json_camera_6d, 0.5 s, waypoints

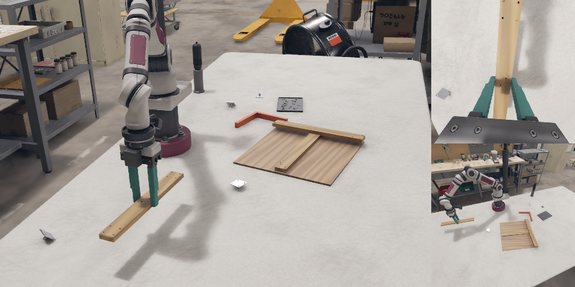R -157 124 1116, 3 91 40, 91 14 -39, 34. Camera 1419, -4 -91 -41
{"arm": {"position": [-0.157, 0.124, 1.116], "rotation": [0.411, -0.380, 0.829, 0.911, 0.137, -0.389], "gripper": 0.034}}

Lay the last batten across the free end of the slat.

{"arm": {"position": [-0.002, 0.059, 1.182], "rotation": [-0.183, -0.403, 0.897, 0.982, -0.113, 0.150], "gripper": 0.000}}
